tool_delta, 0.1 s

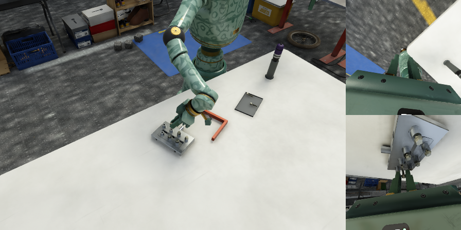R 4 833 708, -59 80 7, -14 -1 -99, 13. L 785 644 1425, 0 100 1, -41 1 -91, 24. Base. Camera 911, 0 74 67, 100 0 0

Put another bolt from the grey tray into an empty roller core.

R501500502500500500487 L500500500
